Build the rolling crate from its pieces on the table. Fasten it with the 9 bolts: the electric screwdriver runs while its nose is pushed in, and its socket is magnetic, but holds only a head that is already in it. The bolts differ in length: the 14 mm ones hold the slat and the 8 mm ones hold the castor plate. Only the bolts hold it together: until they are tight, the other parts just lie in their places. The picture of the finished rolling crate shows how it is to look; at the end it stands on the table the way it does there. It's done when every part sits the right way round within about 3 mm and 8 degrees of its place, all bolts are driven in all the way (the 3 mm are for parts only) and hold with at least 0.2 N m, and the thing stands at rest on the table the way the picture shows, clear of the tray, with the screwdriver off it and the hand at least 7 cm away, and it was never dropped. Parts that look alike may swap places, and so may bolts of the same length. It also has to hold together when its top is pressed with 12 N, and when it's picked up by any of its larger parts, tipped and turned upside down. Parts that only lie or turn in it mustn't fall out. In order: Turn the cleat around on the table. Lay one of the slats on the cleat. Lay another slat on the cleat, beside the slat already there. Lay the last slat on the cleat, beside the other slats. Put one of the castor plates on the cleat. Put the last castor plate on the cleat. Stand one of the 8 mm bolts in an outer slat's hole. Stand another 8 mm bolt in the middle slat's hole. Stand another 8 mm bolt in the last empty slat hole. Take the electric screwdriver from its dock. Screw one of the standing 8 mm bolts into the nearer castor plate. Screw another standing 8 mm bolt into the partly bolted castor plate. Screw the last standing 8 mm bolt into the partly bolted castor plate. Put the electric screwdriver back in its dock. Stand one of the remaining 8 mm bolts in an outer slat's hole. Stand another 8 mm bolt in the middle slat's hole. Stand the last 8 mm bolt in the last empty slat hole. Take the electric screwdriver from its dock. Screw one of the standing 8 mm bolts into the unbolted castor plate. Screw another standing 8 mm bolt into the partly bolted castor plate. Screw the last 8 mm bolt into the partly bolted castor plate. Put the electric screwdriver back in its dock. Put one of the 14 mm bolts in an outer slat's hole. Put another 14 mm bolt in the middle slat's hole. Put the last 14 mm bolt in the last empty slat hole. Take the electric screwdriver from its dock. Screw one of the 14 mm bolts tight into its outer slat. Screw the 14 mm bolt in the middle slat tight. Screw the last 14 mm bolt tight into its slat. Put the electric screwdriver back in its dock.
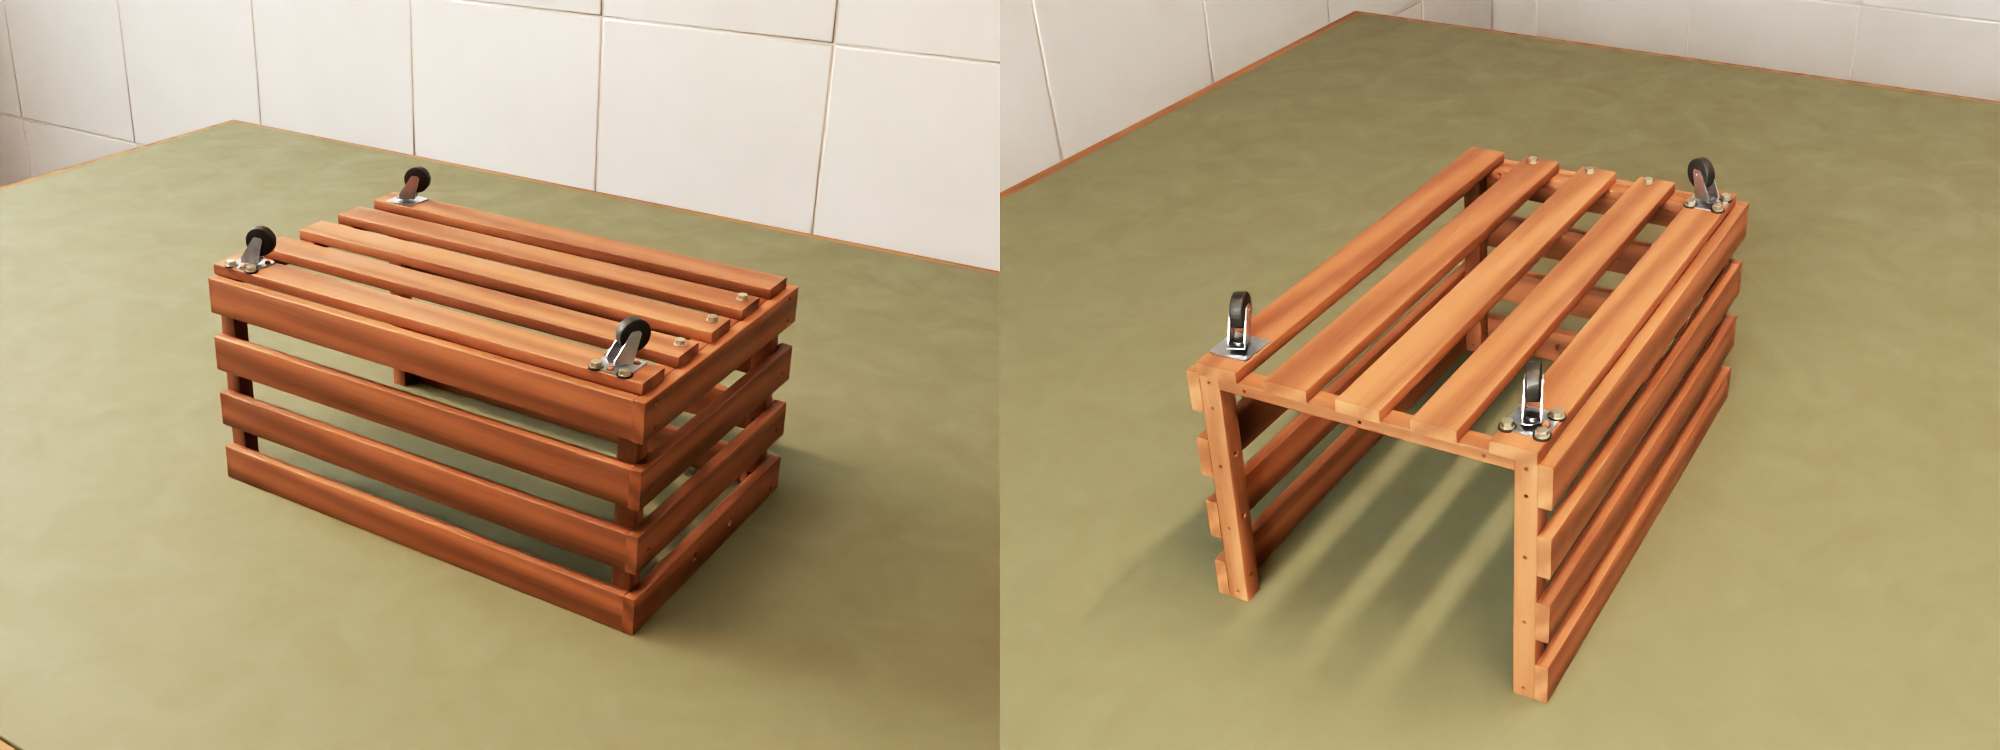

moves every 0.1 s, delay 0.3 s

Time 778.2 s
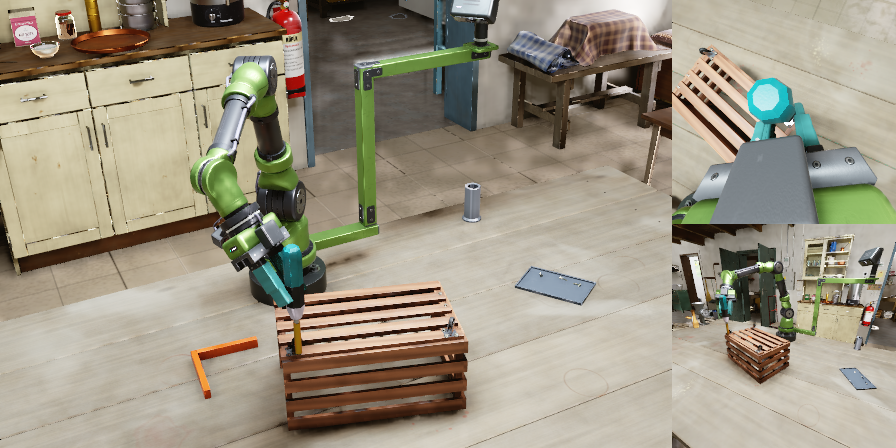C527 R475682534551580468446501416029e458618628

hold
R500504500
hold
hold
hold
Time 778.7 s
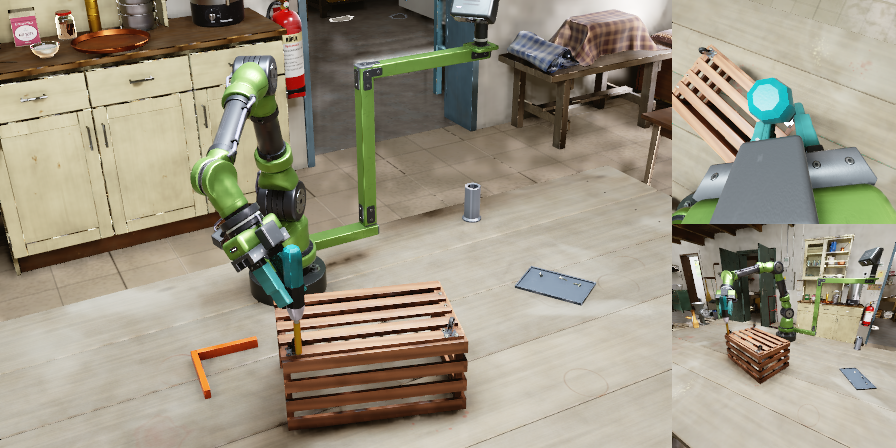C527 R475682534551580468446501416029e458618628

hold
hold
hold
hold
R500504500
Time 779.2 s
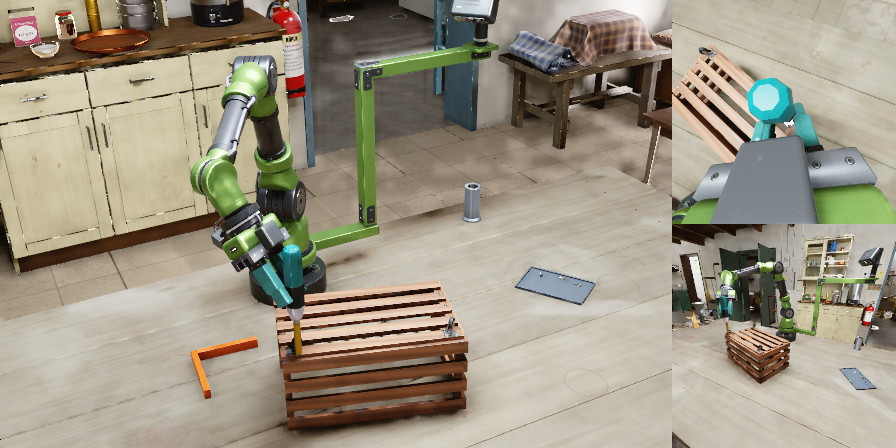C527 R475682534551580468447501415029e458618628

hold
hold
hold
hold
hold
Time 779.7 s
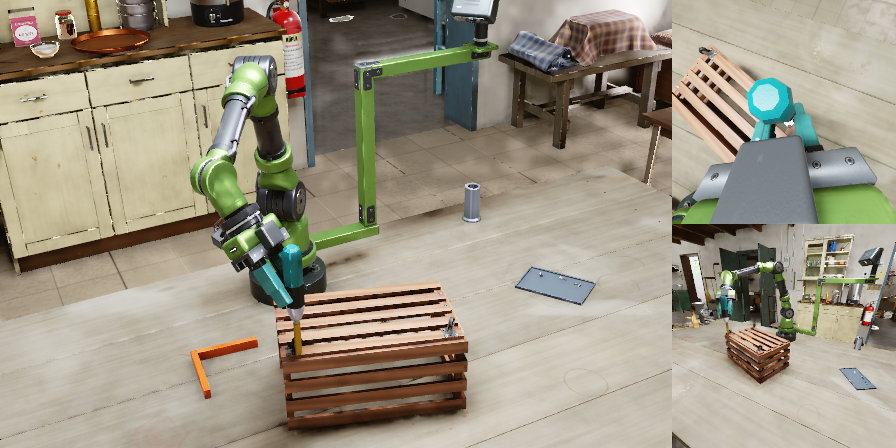C527 R475682534551580468446501416029e458618628

hold
R500503500
R500501500500500500500
R500499500500499500500
R500498500500497500500
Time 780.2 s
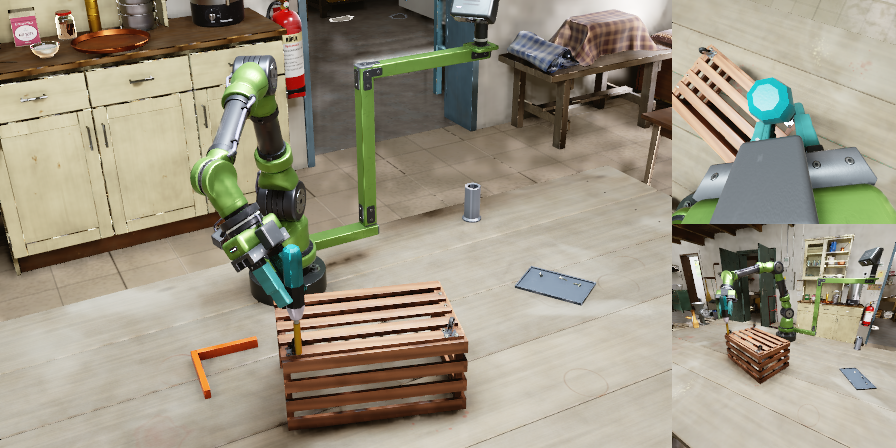C527 R475682534551580468446501416029e458618628

R500499500500497500500
hold
R500498500
hold
R500497500
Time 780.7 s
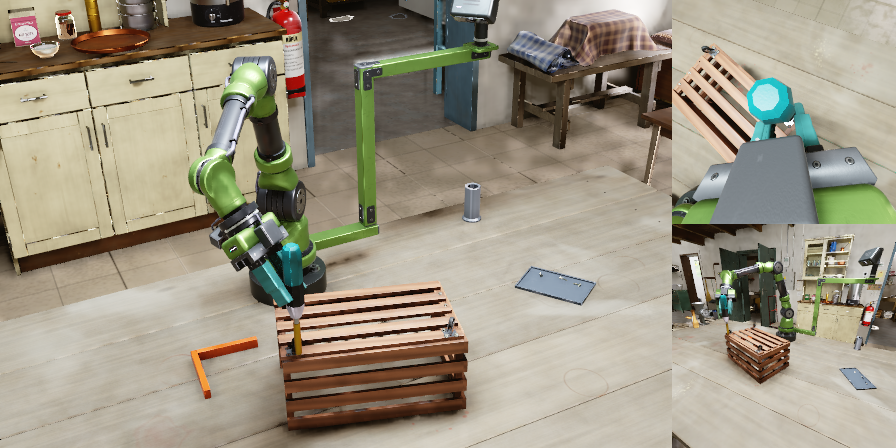C527 R475681534552580470449501414029e457618627

hold
R500496500
hold
R500496499
R500496500
R500496500
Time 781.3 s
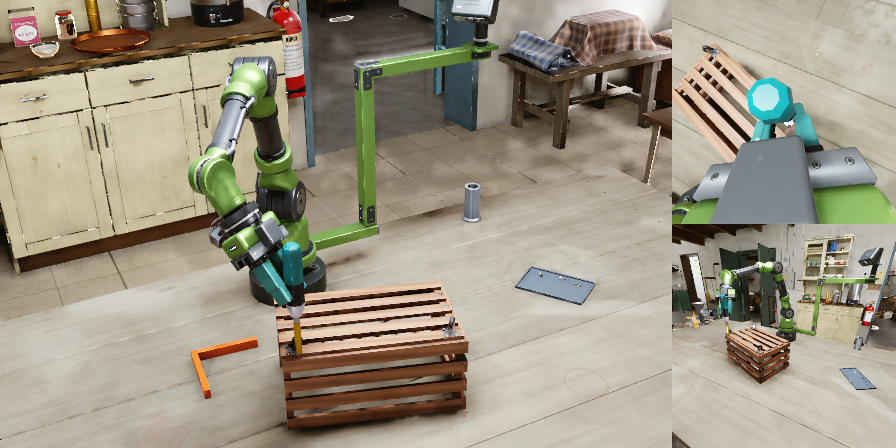C527 R475681534552580470449501414029e457618627

hold
R500499500
R500499500
hold
hold
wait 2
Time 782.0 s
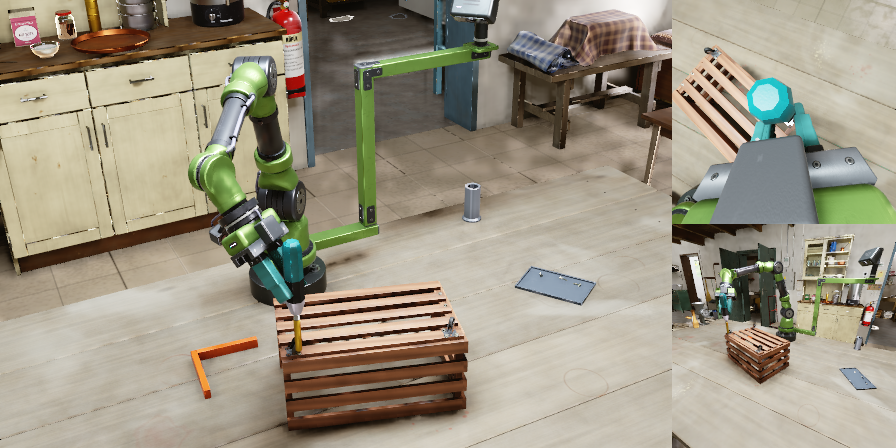C527 R475679534552580470449501414029e458618627

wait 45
R500498500
R500496500
R499492500
R499489500
R500486500
R501483500
R504482501500502500500
R508486504500505500500
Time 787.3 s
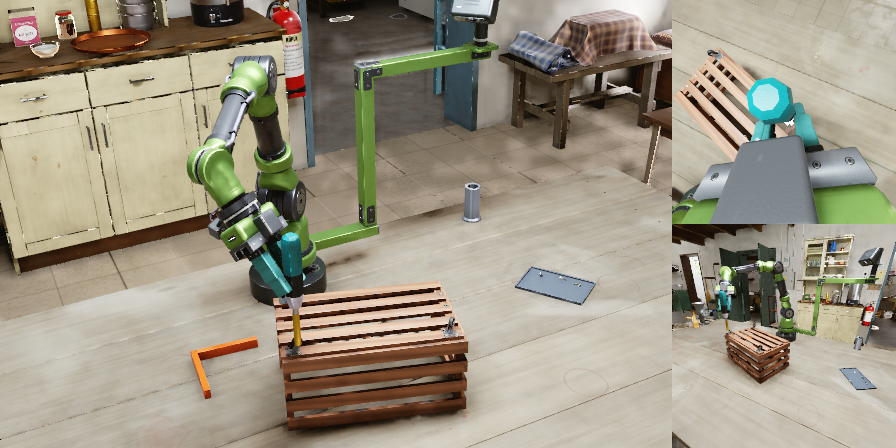C527 R475675534552580470449501414029e458618628

R515491507500508499500
R522496510500513499500
R529498513500516500500
R534500516500518500500
R536502517500520500500
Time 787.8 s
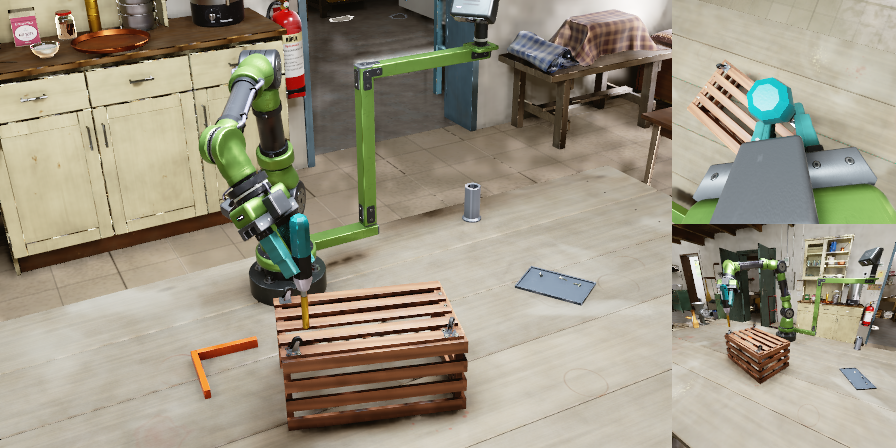C527 R482669537548580463438501421029e461616636

R536503517500520500500
R536503517500520500500
R537502518500520500500e509501518
R538502518500520499500
R537503517500520499500
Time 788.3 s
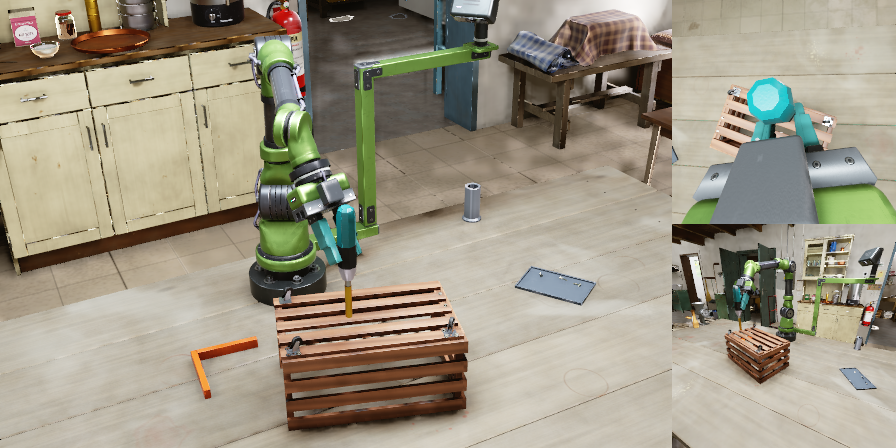C527 R501671546530580449414500449029e466615651

R538503518500520499500
R536504519501520499500
R535503520500520500500
R534502520500520500500
R533500518499520499500
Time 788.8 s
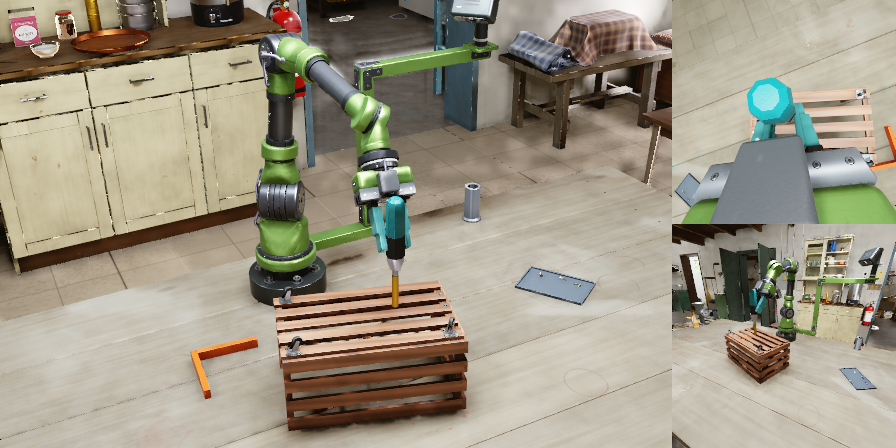C527 R521673556509580441401499484029e469615652

R530500514499518499500
R525501511499514500500
R516501507500509500500
R509501503500506500500
hold
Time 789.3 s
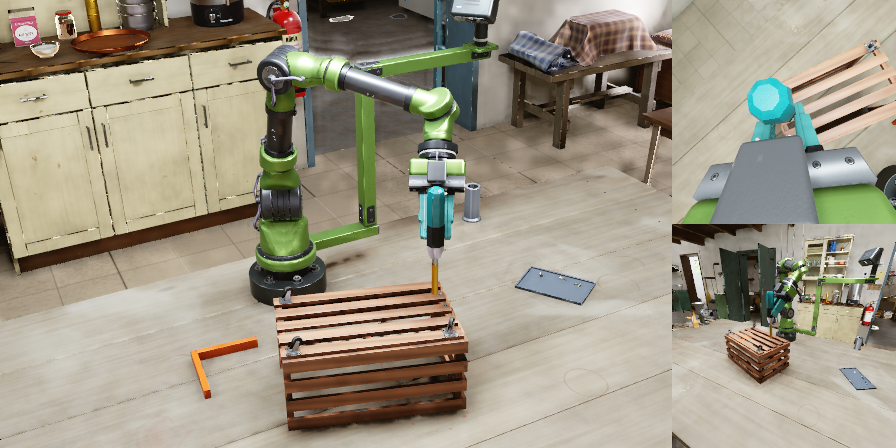C527 R537674566489580441402500518029e472618628

hold
R500499501
R500499501
hold
hold
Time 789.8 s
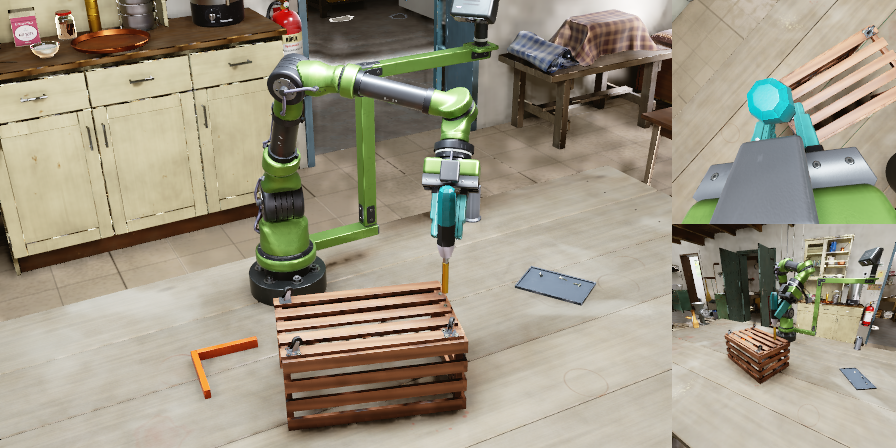C527 R540674566486580442403500523029e475620625

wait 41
R500500500
R500502500
R501504500
R501508500
R501512501
R501511501
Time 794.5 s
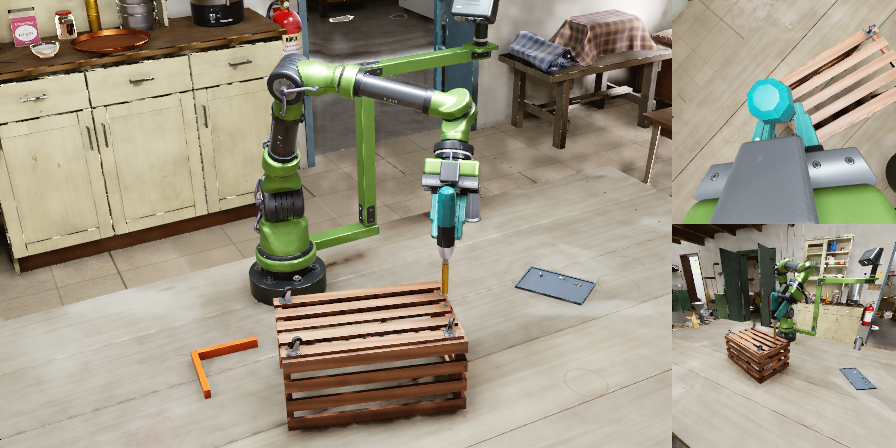C527 R540675566486580442403500523029e475620625

R500508501
R500505500
R500503500
R500502500
R500502500
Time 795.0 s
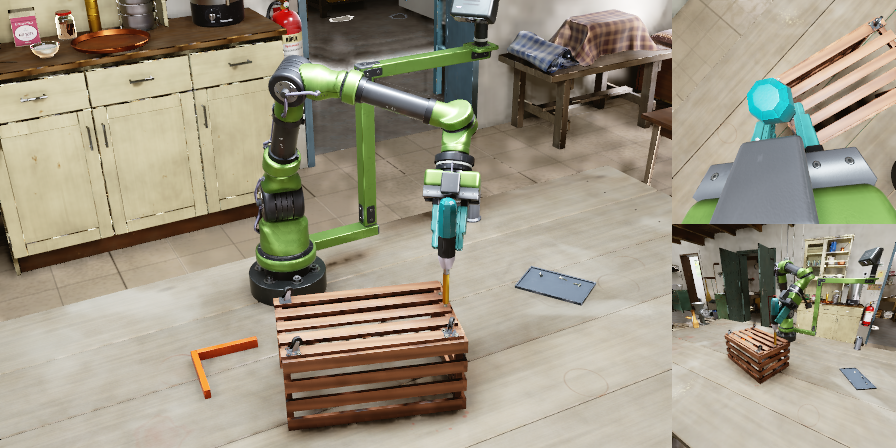C527 R540680567486580441403500523029e475620624

R500502500
R500503500
R500504500
R500505500
hold
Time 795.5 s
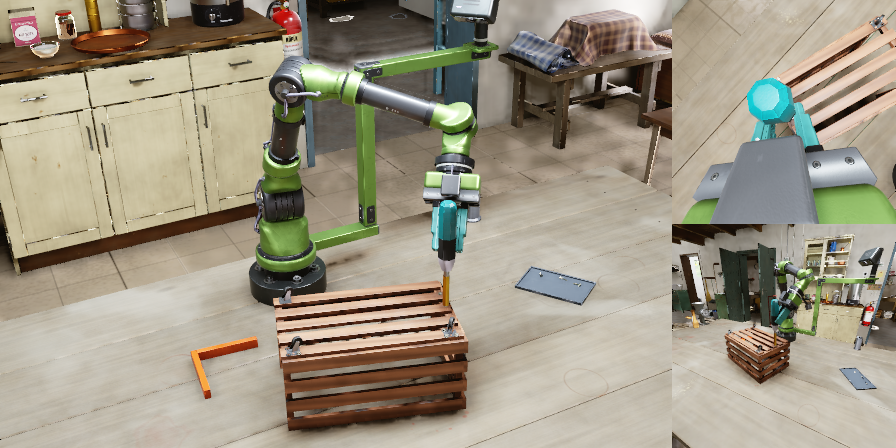C527 R540681567486580441403500523029e475620623

hold
R500503500
hold
R500501499
R500500499
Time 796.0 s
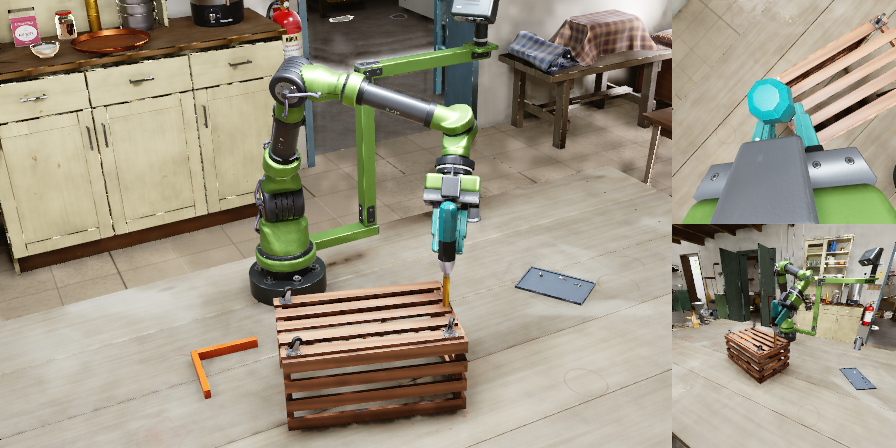C527 R540682567486580441403500523029e476620623

R500499499
R500498499
R500497499
R500495500
R500494501499500500500
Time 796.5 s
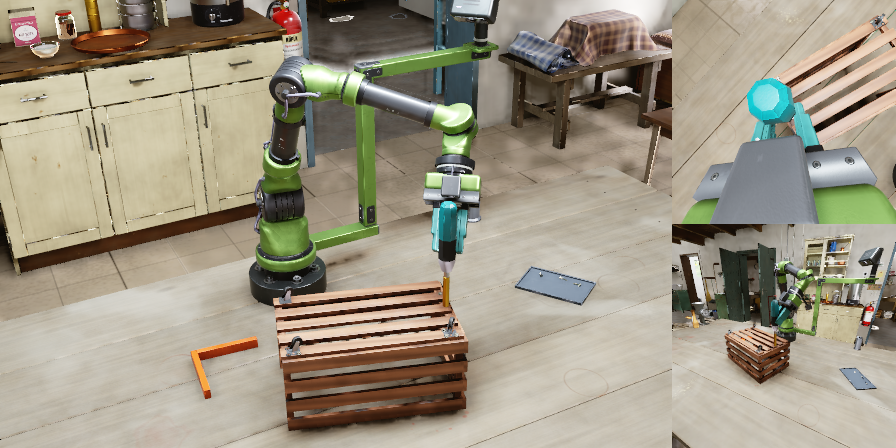C527 R540681567486580442403500523029e476620623

R500493501
R500492500
R500491500
R500491500
R500493500
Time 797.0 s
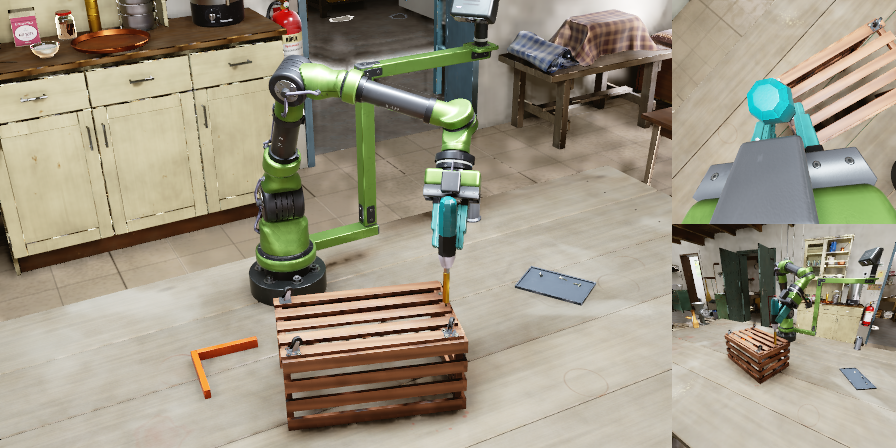C527 R540678567486580441403500523029e475620624

R500495500
hold
R500498500
hold
hold
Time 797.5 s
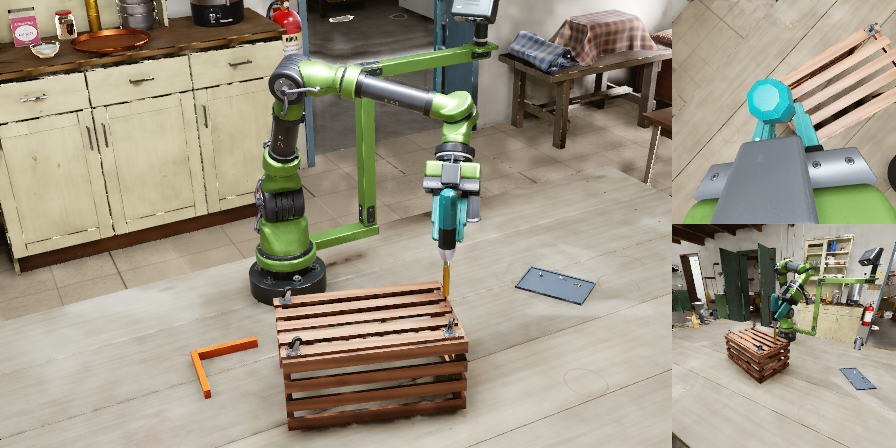C527 R540676567486580441403500523029e475620625

hold
hold
hold
hold
hold
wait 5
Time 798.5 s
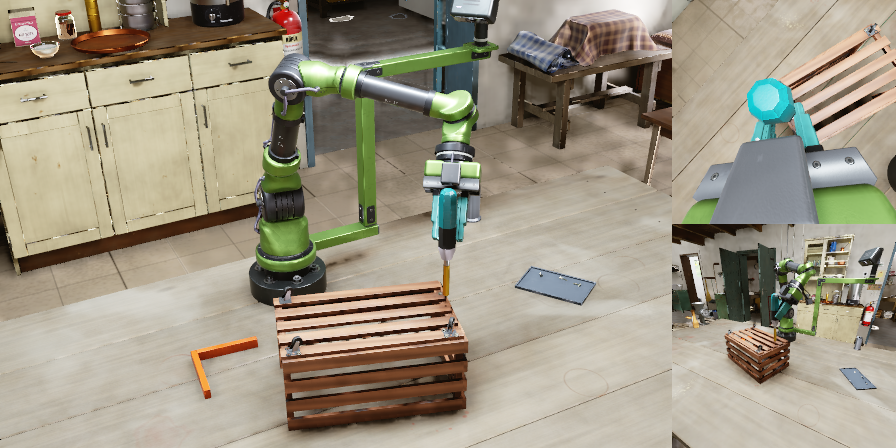C527 R540675567486580441403500523029e475620625

hold
hold
hold
hold
hold
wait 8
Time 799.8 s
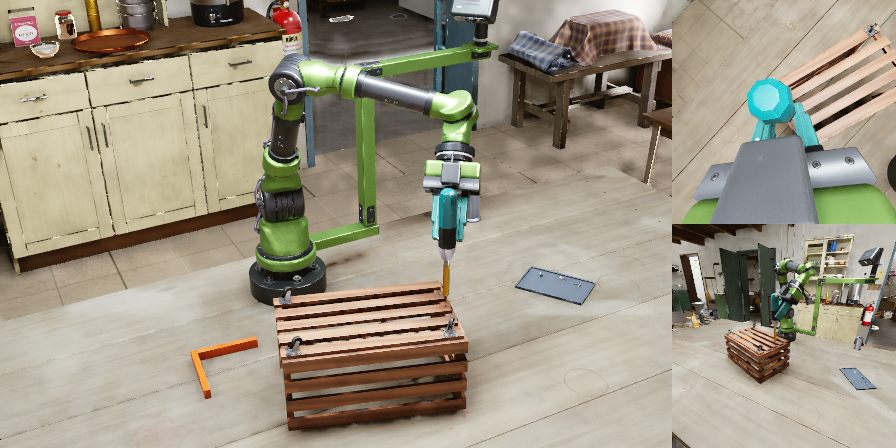C527 R540675567486580441403500523029e475620625

hold
hold
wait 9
R497499498500499500500
R493498496500497500500
R485498492500493500500e485494513
